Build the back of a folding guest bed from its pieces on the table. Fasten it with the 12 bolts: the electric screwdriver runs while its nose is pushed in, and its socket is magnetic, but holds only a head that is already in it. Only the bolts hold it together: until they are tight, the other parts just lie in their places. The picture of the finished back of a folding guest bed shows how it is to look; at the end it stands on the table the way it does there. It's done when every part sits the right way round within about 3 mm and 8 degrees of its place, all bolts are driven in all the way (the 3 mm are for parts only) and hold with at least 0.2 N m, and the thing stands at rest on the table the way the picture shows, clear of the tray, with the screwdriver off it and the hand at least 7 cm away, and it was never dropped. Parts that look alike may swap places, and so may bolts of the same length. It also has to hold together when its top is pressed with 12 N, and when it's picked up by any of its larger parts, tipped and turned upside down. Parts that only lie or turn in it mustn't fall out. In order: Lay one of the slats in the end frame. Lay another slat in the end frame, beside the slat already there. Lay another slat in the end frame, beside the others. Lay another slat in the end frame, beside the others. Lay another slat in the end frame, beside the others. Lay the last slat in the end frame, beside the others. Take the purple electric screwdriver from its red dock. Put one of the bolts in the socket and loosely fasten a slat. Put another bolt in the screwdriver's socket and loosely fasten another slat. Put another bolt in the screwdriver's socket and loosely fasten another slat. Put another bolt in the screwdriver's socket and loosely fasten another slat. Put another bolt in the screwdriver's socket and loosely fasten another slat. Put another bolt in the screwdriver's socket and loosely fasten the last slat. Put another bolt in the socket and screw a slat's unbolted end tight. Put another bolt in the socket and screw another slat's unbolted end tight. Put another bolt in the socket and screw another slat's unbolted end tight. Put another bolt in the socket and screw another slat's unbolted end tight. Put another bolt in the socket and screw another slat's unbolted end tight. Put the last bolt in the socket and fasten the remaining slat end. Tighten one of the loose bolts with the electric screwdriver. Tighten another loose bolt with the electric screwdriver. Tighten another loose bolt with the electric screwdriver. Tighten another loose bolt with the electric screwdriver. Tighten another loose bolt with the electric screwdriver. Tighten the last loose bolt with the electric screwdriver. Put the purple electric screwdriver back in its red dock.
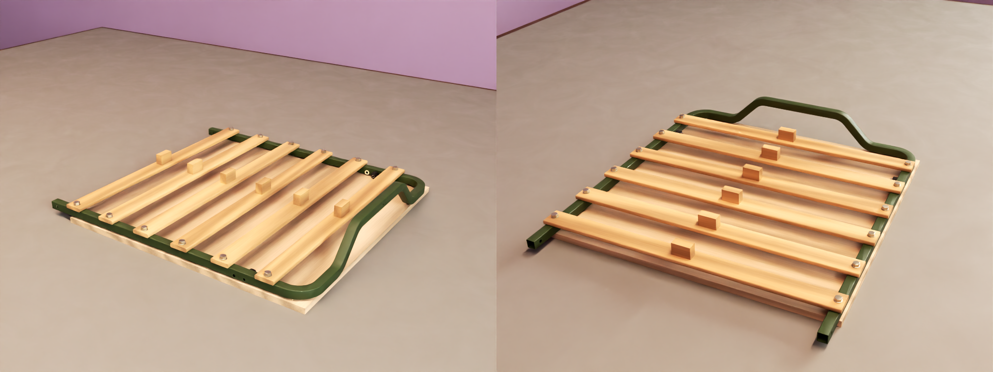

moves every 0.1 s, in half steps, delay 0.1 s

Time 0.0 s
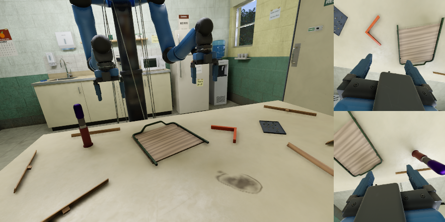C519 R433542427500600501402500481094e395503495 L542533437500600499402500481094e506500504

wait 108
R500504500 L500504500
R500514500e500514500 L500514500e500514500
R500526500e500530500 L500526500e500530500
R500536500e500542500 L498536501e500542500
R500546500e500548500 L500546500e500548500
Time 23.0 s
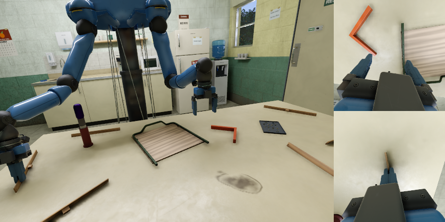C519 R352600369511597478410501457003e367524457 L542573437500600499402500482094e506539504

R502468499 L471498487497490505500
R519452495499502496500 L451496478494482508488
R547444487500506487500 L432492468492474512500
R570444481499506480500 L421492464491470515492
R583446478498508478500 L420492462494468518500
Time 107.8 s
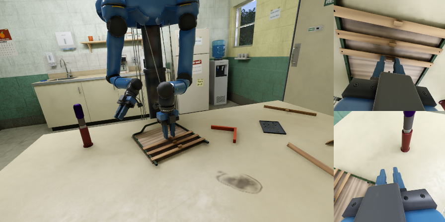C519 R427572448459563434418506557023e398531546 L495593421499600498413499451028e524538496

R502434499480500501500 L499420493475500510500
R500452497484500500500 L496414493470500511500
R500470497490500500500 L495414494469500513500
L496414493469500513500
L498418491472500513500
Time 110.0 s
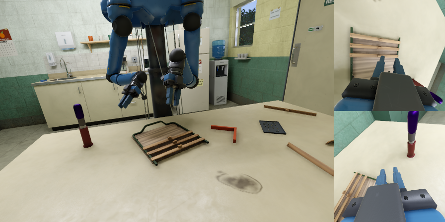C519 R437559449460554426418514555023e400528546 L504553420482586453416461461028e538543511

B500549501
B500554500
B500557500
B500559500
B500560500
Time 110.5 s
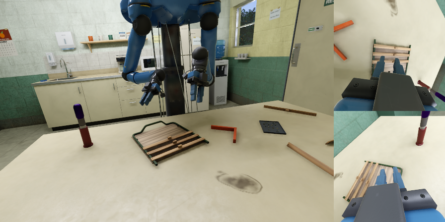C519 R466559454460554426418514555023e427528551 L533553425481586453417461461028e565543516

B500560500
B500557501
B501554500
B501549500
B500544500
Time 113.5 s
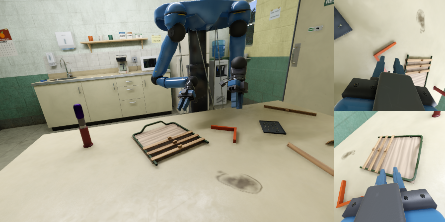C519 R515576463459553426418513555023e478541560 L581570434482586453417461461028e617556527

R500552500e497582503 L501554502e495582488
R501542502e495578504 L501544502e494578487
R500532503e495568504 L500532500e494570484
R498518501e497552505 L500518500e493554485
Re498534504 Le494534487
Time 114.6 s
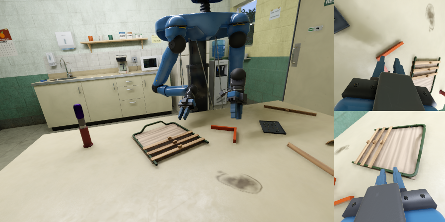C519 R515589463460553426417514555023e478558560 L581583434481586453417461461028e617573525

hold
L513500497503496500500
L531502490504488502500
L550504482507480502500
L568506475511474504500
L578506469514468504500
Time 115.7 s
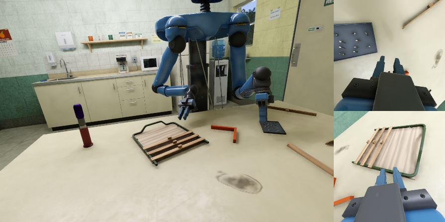C519 R514589463460553426417514555023e478558560 L613585423494593463444466424028e621570515

L585506471513466503500
L585506471513466503500
L584506473513466503500
L584506473513466503500
L582506471514468504500
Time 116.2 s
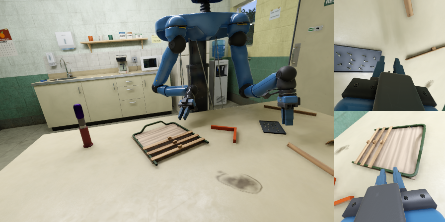C519 R515589463460553426417514555023e478558560 L636587416500597474473475407028e628565503

L582504471514468504500
L580504471513466503500
L578504469513466503500
L580504471513468503500
L582504471513468503500
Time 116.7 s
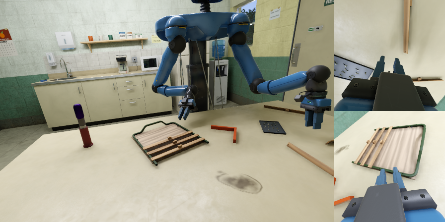C519 R515589463460553426417514555023e478558560 L659589408502599488505488401028e638555490

L578502475511468504500
L571502476510470502500
L554502481508478501500
L537498485506486501500
L519498492503492500500
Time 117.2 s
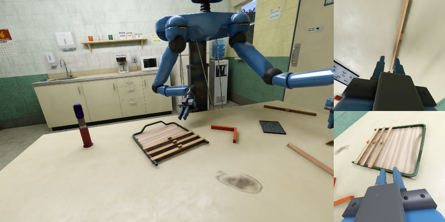C519 R515589463460553426417514555023e478558560 L678590402501600499530499405028e649540477

L507498496
hold
hold
hold
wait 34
L497510497
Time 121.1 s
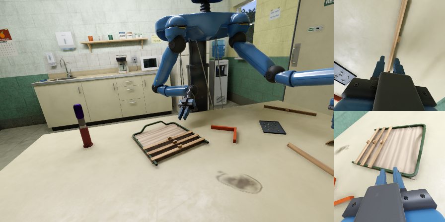C519 R515589463460553426417514555023e478558560 L679590401501600500532499405028e651536475

L494522492
L493532488500502500500
L494540489
L498538494
L499530498
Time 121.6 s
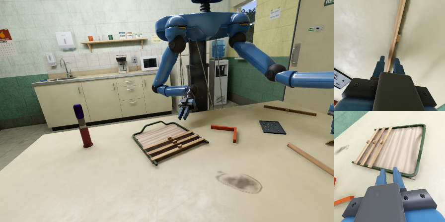C519 R515589463460553426417514555023e478558560 L678597399501600500532500405028e650534474

L500516500
hold
hold
L500498500498500501472
hold
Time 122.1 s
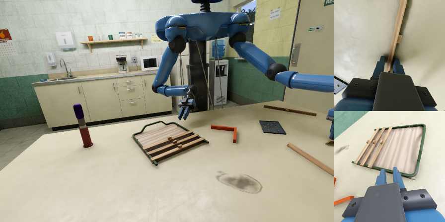C519 R515589463460553426417514555023e478558560 L678601399501600500532499405028e650533473

L500500500500500500500
hold
hold
hold
hold
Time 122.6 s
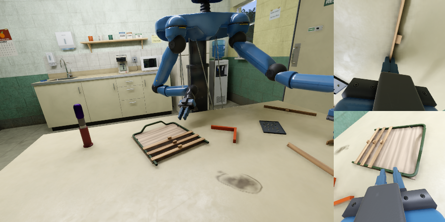C519 R515589463460553426417514555023e478558560 L678601399500600499532499405003e651534473

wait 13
L500498500
L500486500
L500470503
L498452501
L498438501
L499434498
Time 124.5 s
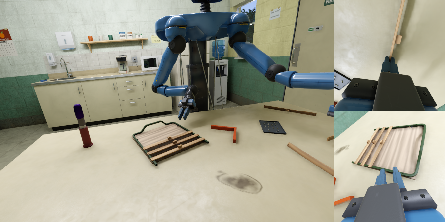C519 R515589463460553426417514555023e478558560 L678595399500600499532499405003e650535474

L500444500
L500474500
L500506500
L500514500
hold
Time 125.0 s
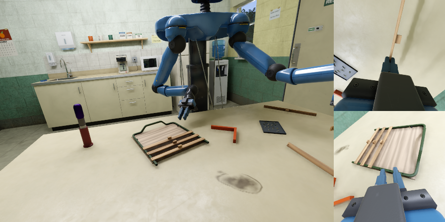C519 R515589463460553426417514555023e478558560 L678585399500600499532499405003e650534473

L500500500
hold
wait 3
R500492500 L500492500
R500480500e500482500 L500480500e500480500
R500468500e500464500 L500468500e500464500
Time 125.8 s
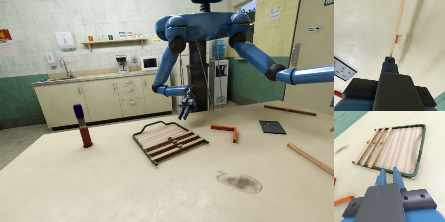C519 R515588463460553426417514555023e478558560 L678586399500600499532499405003e650534473

R500458500e500452500 L500456500e500454500
R501450502e500448500 L500450503e500448500
R501442502e499438498 L500440500e500440500
R500436500e500428500 L500436500e498430501
R500432500e503420500 L500432500e500424503
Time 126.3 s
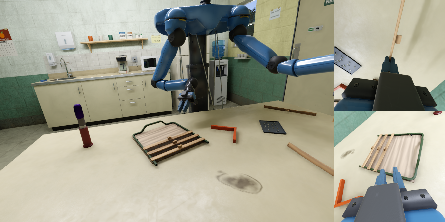C519 R515576463460553426417514555023e478546560 L678573399500600500532499405003e651522473

R500432500e503412497 L500432503e497418505
R502436499e503406497 L500436503e496416508
R502442499e505402496 L500442503e496414511
R502450499e503404495 L500450503e495418512
R502460499e505408493 L500460503e496426514
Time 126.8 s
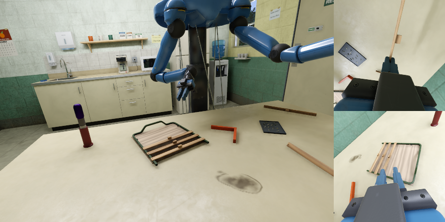C519 R514558463461553425417514554023e477533561 L678555398500600501532501405003e651507472

R503472497e505420493 L498472504e496438514
R503484497e506436495 L498486504e495454512
Re505456496 Le496470511
R500500500
hold
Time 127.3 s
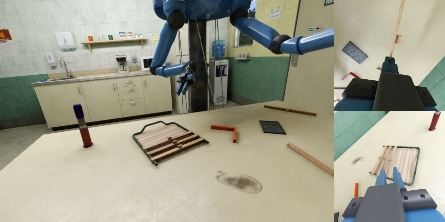C519 R515551463460553426417514555023e478522560 L678549399500600500532500405003e651497473

hold
hold
hold
hold
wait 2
R503502495503502495500 L490502503498506501500
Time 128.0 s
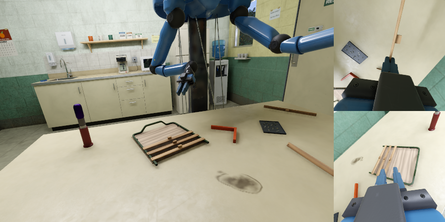C519 R515551463460553426417514555023e478521560 L678549399500600499532499405003e650497473

R511508488507506489504 L475504508497512505500
R517512483510510481500 L457510514494520508500
R522514479514512476500 L446514516493526511500
R525514474516514472500 L438518520492530512500
R527516473517514470500 L434518518490532513500
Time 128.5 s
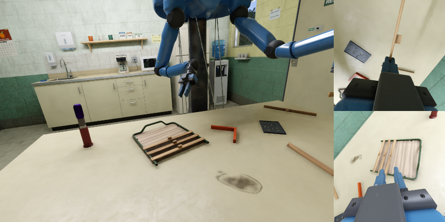C519 R518554460462564433424519562027e488526560 L669551401495600495518496402003e647504478

R527516473517514470500 L433518519491534515500
R528516471517514470500 L434518521491534515500
R528516471517514470500 L435518522491532515500
R530516473517514470500 L434518523490532513500
R530516473517514470500 L434516523490532513500
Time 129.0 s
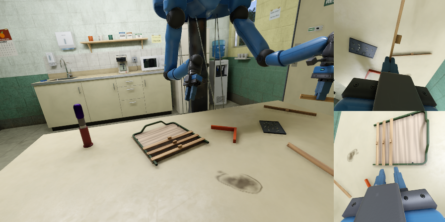C519 R526559452475583450440527575027e505534550 L651556406480597490487487402003e641515487

R528514474517514470505 L434514523491534515500
R528514471518514472500 L435514522491534515500
R530516470518516472503 L437516521490532513500
R533516470517516470500 L434518521490532513500
R533514470517514470500 L433516522491532515500
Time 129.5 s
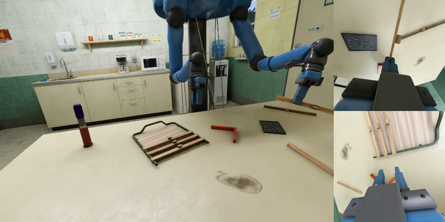C519 R535563444494594468459527587032e515538535 L633560412465593490460475412003e636522494

R531512472517514470500 L431516523491532515500
R532512473517514470500 L431514523490532513500
R532514473517514470503 L432516525490534513500
R531512472517514470500 L435516525490534513500
R530510470517514470500 L435516525490532513500
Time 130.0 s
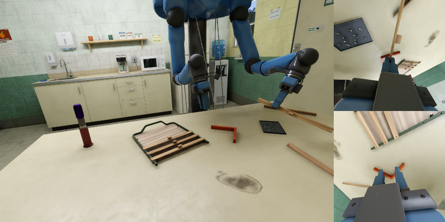C519 R544567437517597484479520596032e519538520 L614565418451587495438461431003e631525499

R531510472516514469500 L435514525490532513500
R531510472516516469500 L435516525491532515500
R533508470516516472500 L434518526491532515500
R533508470516514472500 L435518525490532513500
R530506470517514470500 L438516525490532513500
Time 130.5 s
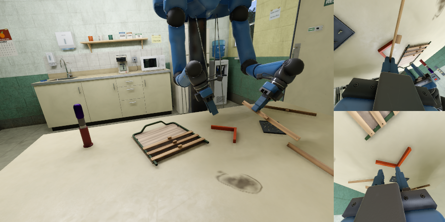C519 R553570429542591495497507600035e520537509 L595570424440580504427447457003e626527501

R529506469517516470503 L438514525490534513500
R529506469517514470500 L438514522490532513500
R528506471516514472500 L441514523492530512500
R527504476514514476494 L447514523492528512500
R520502481510510481500 L460510520493522511500
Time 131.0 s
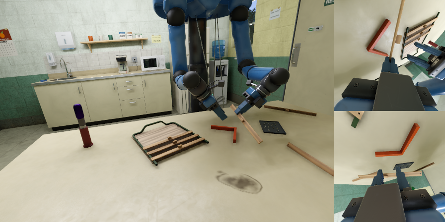C519 R561572421565576502510489599038e519535499 L578575431434573517425436486003e621526500

R511502485507506486500 L472504513495514507500
R506500492504504492504 L484500506497508503500
hold
hold
hold
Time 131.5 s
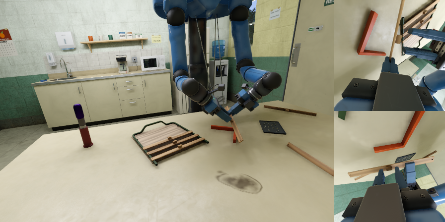C519 R565573417573568503514481597032e519533496 L571576433433571522427432498003e619526499

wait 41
R503504500
R513512500497500500500
R522516498
R522518498498500501500
R517512499
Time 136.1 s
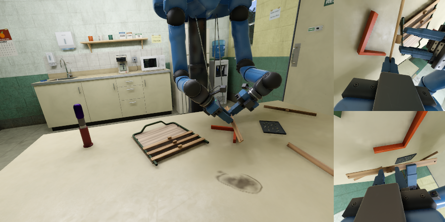C519 R567575417573568502514482597032e520534496 L571576433433571522427432498003e619526499

R508506501
hold
hold
R500498500500500500469
R500500500
R500500500
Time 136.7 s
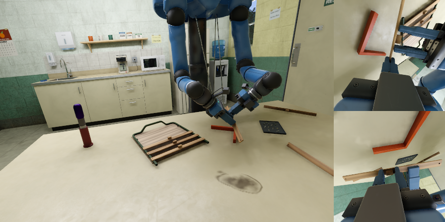C519 R569577417573568502514482597032e520533496 L571576433433571522427432498003e619526499

hold
hold
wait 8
L501500502500500500519
hold
hold
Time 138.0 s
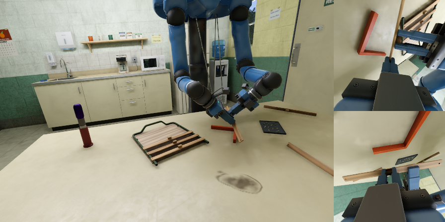C519 R569577417573568502514482598017e520533496 L571576433433571522427432498003e619526499

hold
hold
hold
L500498500
L507490496
L515482493
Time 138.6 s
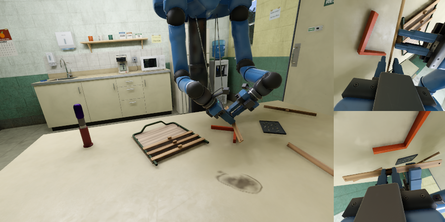C519 R569577417573568502514482597017e520533496 L571576433433571522427432498022e619526499

L522474489
L527470488
L522474492
L517482496
L509490498
